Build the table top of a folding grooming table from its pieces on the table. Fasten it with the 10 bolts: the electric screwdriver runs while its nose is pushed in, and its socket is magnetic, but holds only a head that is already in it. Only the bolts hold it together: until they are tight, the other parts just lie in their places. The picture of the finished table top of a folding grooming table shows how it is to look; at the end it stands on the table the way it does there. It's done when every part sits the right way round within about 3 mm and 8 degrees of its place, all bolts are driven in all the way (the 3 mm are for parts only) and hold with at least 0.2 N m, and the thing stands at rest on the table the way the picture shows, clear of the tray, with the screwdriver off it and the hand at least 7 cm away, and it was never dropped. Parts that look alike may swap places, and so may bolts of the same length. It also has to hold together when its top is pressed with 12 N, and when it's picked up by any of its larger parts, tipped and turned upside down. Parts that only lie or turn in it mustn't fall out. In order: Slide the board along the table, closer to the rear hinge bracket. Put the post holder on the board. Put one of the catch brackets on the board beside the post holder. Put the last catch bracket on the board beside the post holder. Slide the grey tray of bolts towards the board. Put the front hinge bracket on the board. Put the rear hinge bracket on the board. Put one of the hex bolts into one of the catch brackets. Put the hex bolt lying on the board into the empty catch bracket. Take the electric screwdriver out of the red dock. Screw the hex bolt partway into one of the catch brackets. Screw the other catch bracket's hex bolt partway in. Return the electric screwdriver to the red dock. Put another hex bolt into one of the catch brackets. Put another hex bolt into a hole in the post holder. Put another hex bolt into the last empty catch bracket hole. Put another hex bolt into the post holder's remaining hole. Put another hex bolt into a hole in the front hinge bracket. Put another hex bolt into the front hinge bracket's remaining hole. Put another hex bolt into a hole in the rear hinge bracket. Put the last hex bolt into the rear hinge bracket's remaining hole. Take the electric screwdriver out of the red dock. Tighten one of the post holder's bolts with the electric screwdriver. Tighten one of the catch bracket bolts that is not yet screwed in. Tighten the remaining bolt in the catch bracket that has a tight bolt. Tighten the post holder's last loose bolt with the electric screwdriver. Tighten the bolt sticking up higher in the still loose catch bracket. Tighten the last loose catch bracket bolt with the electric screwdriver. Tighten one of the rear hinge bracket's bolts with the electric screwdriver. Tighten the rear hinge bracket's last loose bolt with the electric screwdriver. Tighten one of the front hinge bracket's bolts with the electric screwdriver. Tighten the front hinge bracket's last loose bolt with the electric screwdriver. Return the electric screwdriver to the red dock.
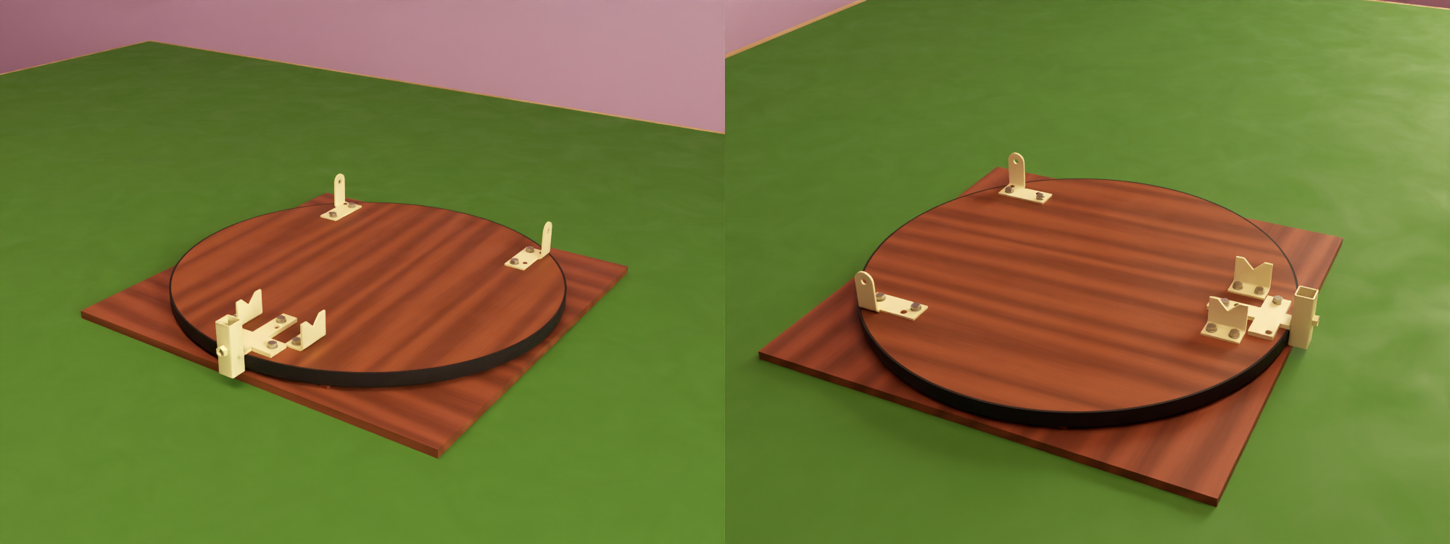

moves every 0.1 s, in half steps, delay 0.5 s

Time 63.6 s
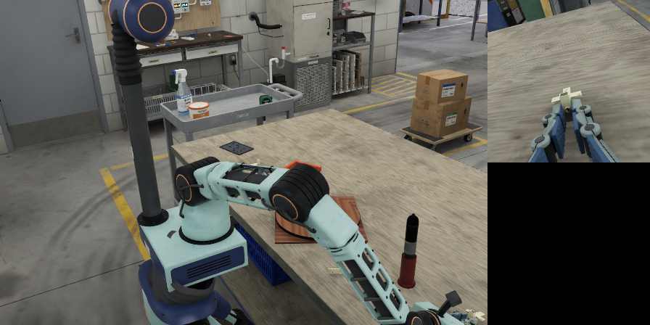C524 R621706463574545551557499418011e520606448

R500432500
R500432500
R500432502
R500430500
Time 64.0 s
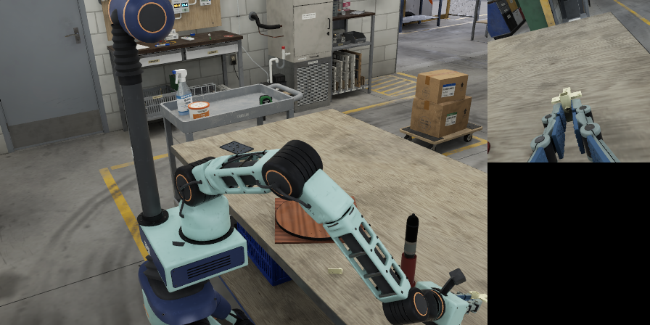C524 R621692463574545550557499418011e517595451

R500430500
R500432500
R502432500
R500430500
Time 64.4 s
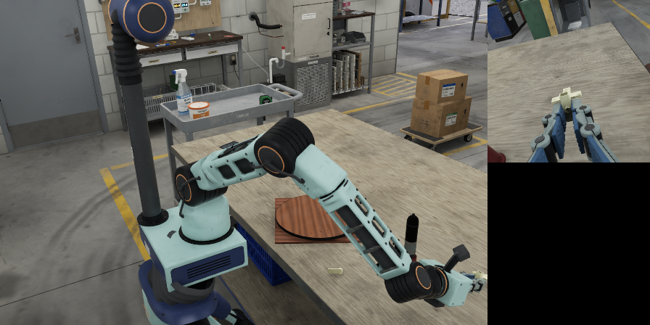C524 R621677463574545550557499418011e514584455

R498428502502500500500
R493428512506500504500
R488428525511500511500
R481444539519502519500
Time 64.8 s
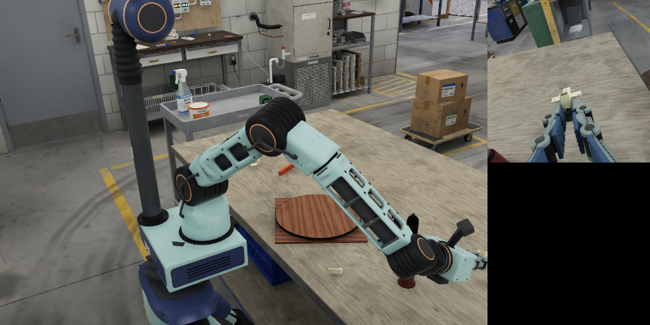C524 R621662463574545551557499418011e510575460

R477462549523502524500
R477478553524502526500
R476490555526502528500
R474498554526504530500
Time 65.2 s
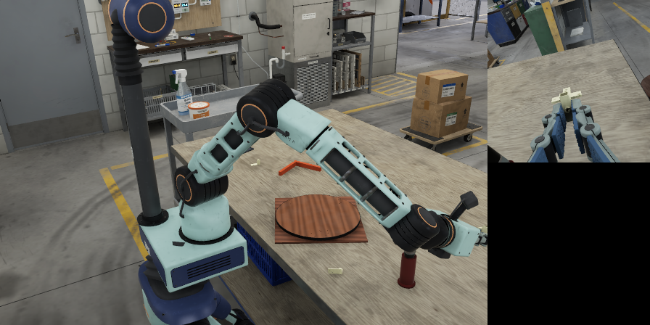C524 R620646464573545552557503418011e507567466

R475500552524504530500
R474498554522502530500
R476500557522502530500
R476500557522504532500
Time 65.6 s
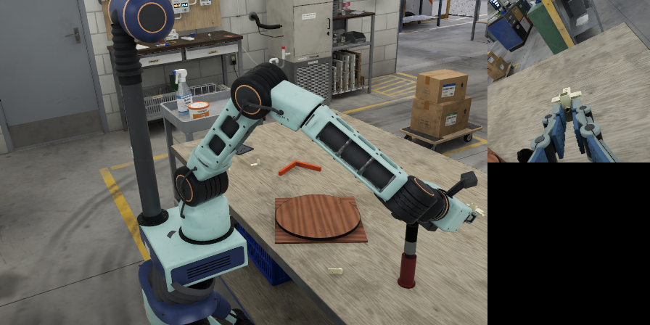C524 R615639475566548558552527419011e504561473

R474500554522504532500
R472500554522504532500
R472500554522504532500
R472500554522504532500
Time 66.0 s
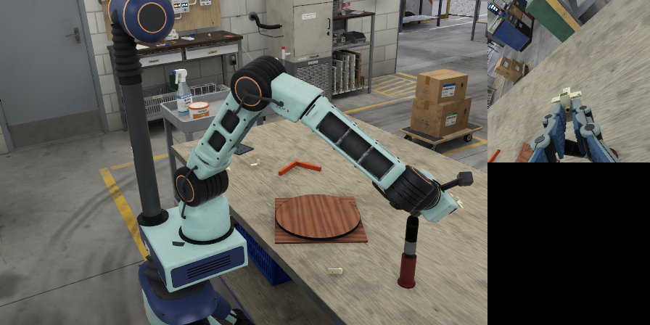C524 R610639487556551565541551424011e504558477

R472500554520504531500
R474500554518504531500
R476500555518504533500
R477500553518502533500
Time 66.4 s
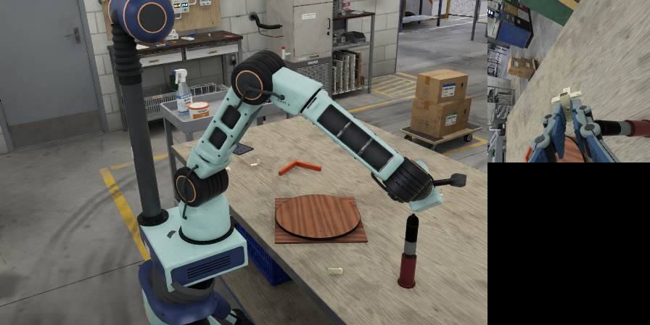C524 R604639499547552571524570433011e504556481

R475502552518502533500
R472502554518504533500
R472500556518504533500
R472500554516502533500
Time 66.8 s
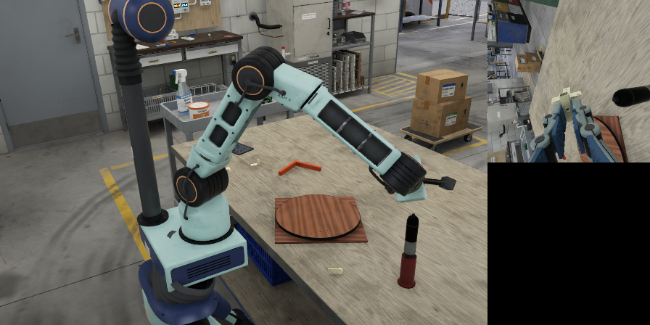C524 R598639511537551577503583444011e504555485

R474502556516502535500
R474500556516502535500
R474500554514502535500
R474500554514502535500
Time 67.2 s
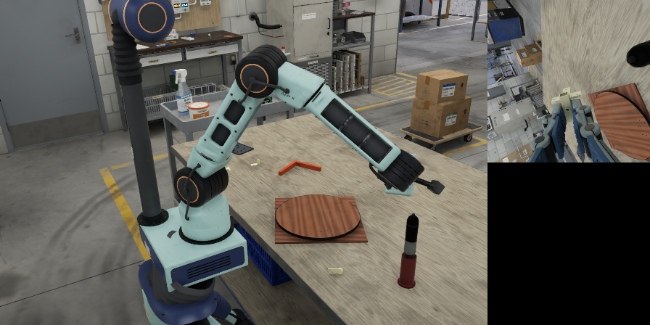C524 R592639523527548583480587456011e506554488

R474500554514502535500
R474500554512502535500
R474502554512502535500
R474502554512502535500
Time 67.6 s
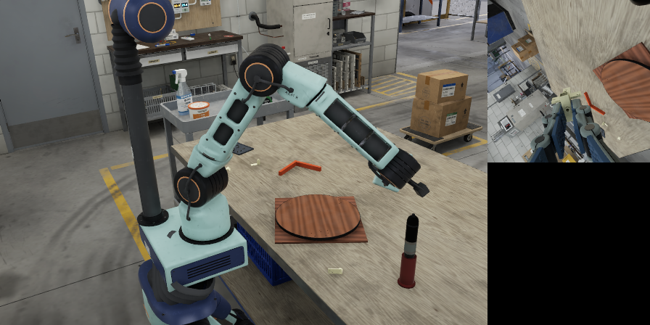C524 R587638535516544588457584466011e508555490

R474502554512500537500
R472502554510500537500
R472502556510500537500
R474500554510500535500
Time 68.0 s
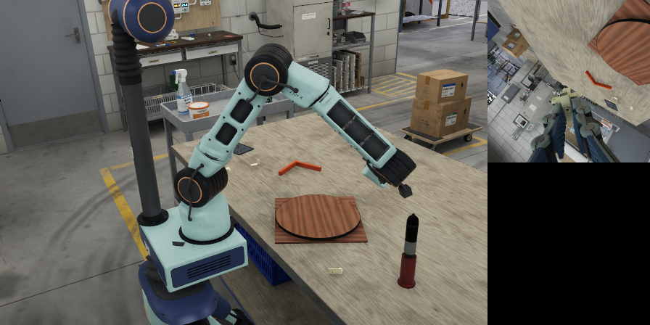C524 R581638547507539592435572474011e510555493

R474502554510498537500
R474502554508498537500
R474504556508498537500
R474512556508498537500
